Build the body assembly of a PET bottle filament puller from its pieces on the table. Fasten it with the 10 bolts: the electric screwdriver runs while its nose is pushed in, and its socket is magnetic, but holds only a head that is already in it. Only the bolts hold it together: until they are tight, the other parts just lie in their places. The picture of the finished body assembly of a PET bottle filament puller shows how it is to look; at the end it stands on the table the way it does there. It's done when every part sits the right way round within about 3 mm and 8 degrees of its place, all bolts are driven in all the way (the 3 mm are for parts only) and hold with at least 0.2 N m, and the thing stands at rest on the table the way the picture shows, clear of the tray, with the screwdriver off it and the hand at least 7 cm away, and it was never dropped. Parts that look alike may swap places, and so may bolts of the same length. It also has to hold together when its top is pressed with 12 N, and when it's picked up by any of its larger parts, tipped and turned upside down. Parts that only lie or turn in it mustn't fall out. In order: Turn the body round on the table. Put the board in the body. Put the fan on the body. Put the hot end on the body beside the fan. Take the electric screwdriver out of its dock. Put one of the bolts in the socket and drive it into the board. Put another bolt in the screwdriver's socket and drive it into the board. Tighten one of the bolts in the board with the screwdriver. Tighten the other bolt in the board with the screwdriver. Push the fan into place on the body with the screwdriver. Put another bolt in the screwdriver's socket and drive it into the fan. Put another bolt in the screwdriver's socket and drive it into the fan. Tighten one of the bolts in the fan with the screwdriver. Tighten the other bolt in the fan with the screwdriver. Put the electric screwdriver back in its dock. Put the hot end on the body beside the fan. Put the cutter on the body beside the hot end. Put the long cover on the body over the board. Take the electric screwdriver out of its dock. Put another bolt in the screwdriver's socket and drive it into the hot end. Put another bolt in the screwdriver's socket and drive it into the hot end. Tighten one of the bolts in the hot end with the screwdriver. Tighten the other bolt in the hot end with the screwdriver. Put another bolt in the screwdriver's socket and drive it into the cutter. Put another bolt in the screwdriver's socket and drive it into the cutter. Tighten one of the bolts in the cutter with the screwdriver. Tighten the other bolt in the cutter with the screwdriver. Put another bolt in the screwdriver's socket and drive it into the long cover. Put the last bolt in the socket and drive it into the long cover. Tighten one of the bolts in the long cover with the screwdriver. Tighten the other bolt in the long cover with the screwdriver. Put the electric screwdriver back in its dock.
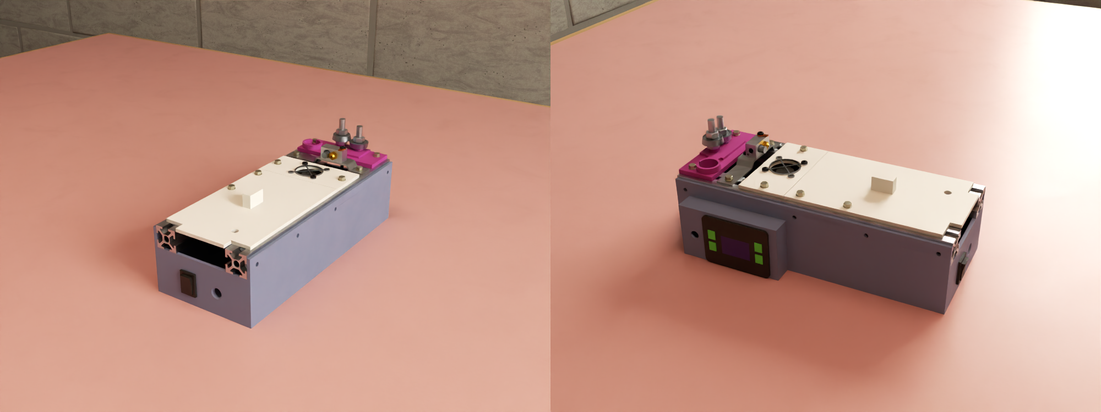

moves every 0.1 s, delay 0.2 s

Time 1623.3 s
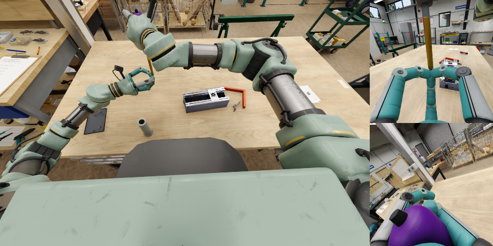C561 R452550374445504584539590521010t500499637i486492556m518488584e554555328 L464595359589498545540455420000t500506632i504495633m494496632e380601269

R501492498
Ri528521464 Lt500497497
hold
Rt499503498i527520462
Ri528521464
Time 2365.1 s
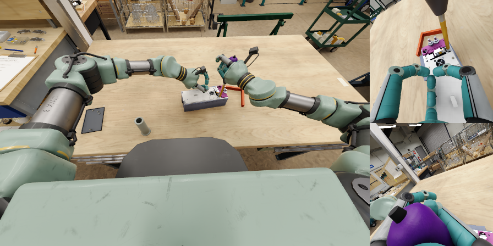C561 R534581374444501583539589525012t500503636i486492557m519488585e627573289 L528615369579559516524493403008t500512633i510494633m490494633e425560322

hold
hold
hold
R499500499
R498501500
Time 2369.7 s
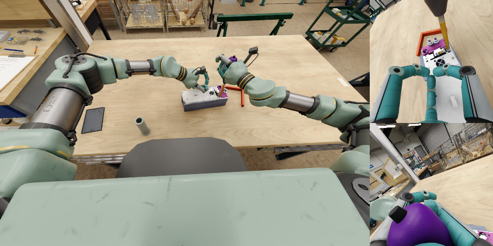C561 R534581374444502583539589524012t500503636i486492557m519488585e627573289 L528615369579559516524493403008t500512633i510494633m490494633e425560322

hold
hold
hold
hold
Rt500503498
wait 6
R500493498
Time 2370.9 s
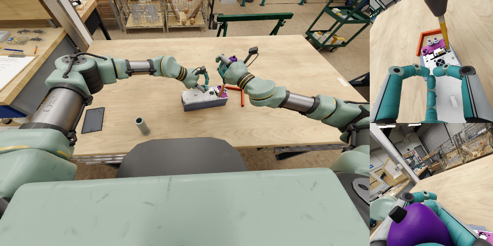C561 R534581374444502583539589524012t500504635i486492557m519488585e627573289 L528615369579559516524493403008t500512633i510494633m490494633e425560322

R501486497
R501484497
R500488497
hold
hold
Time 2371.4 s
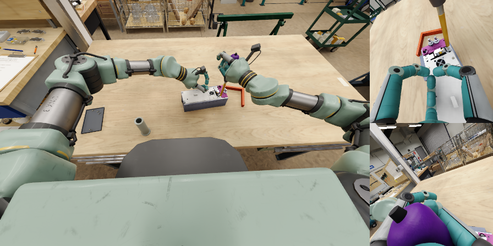C561 R534578373444501583538589525012t500504635i486492557m519488585e627571288 L528615369579559516524493403008t500512633i510494633m490494633e425560321

hold
hold
hold
hold
hold
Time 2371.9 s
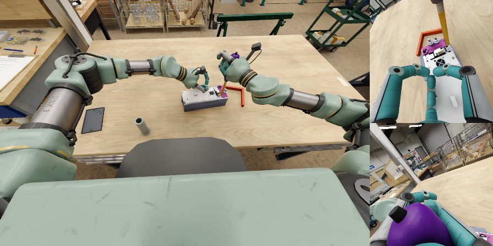C561 R534577373444501583538589525012t500504635i486492557m519488585e627571289 L528615369579559516524493403008t500512633i510494633m490494633e425560321

hold
hold
hold
hold
hold
Rt500503499
hold
hold
hold
hold
Rt500502499
hold
hold
hold
hold
hold
hold
hold
Rt500501499
hold
hold
hold
Rt500502499
hold
hold
hold
Rt500503499
hold
hold
hold
hold
hold
hold
hold
hold
hold
Rt500502499
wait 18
Rt500501499
hold
hold
Rt500502499
hold
R499497500
R498492504t500503499
R496488510
R493489523
R491493534500501499500
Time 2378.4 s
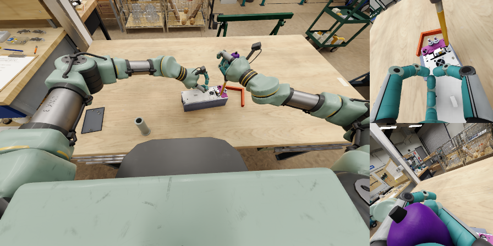C561 R534577374444501583538589525011t500503636i486492557m519488585e627570289 L528615369579559516524493403008t500512633i510494633m490494633e425560321

R491498538
R492502534
R495507521
R497510509
R499509501
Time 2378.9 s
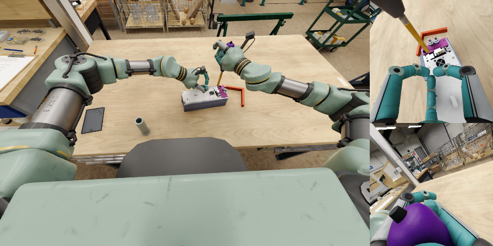C561 R531575388445500583539589525012t500503636i486492557m519488585e621570298 L528615369579559516524493403008t500512633i510494633m490494633e425560321

hold
hold
hold
hold
hold
hold
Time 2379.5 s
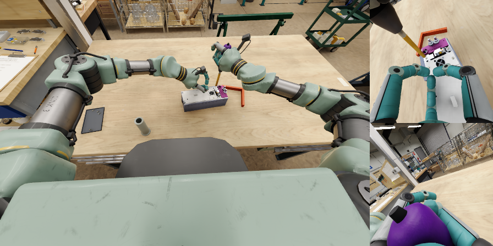C561 R531579391445500584539589525012t500503636i486492557m519488585e619573299 L528615369579559516524493403008t500512633i510494633m490494633e425560321

hold
hold
hold
hold
hold
hold
hold
hold
hold
hold
hold
Rt500502499
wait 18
R499500498
R498502499
R498503499
R498502499
R499501498
R499500498
hold
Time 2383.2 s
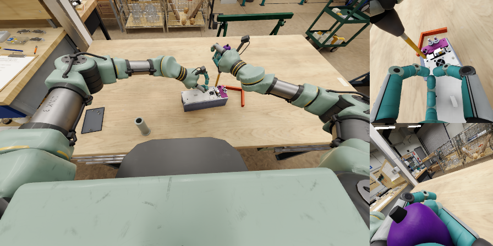C561 R530580391445500584539589525012t500503636i486492557m519488585e618574298 L528615369579559516524493403008t500512633i510494633m490494633e425560321

R498499499
R498500500
R498500501
R498500500
R498500500
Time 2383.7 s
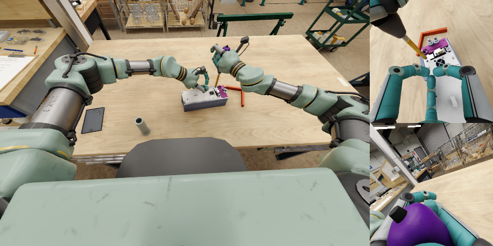C561 R530581391445500584539589525012t500503636i486492557m519488585e618575299 L528615369579559516524493403008t500512633i510494633m490494633e425560321

R499501499
R499501499
R499502499
hold
R499502499
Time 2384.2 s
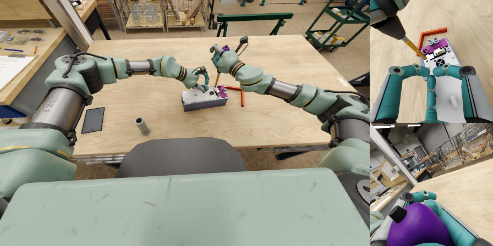C561 R530581391445501584539589525012t500503636i486492557m519488585e618574299 L528615369579559516524493403008t500512633i510494633m490494633e425560322

R499502499
hold
R499502499
hold
hold
R499502498
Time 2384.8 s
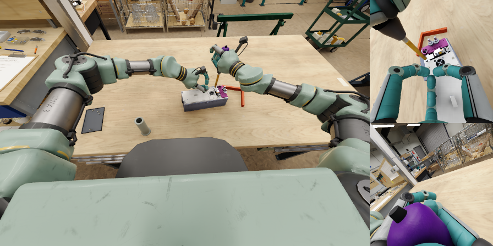C561 R530582392445502584540589524012t500503636i486492557m519488585e618574300 L528615369579559516524493403008t500512633i510494633m490494633e425560322

hold
R498502498
R498502499
R498502499
R498502499
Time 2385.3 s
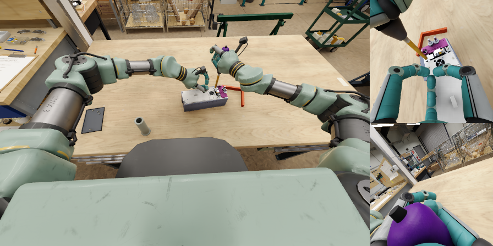C561 R530582392445502584540589524012t500503636i486492557m519488585e618574300 L528615369579559516524493403008t500512633i510494633m490494633e425560322

hold
hold
hold
hold
R498501499
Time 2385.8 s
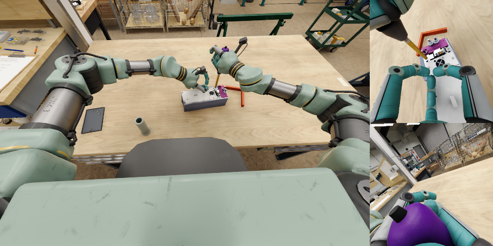C561 R530583392445502584540589524012t500503636i486492557m519488585e618574300 L528615369579559516524493403008t500512633i510494633m490494633e425560322

hold
hold
hold
hold
hold
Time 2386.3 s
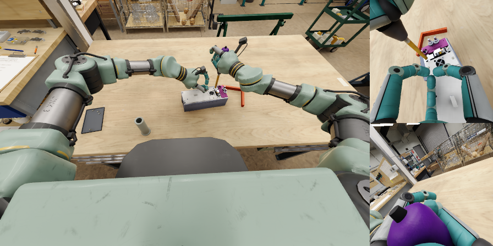C561 R530583392445503583540588524012t500503636i486492557m519488585e618574300 L528615369579559516524493403008t500512633i510494633m490494633e425560322

hold
hold
hold
hold
hold
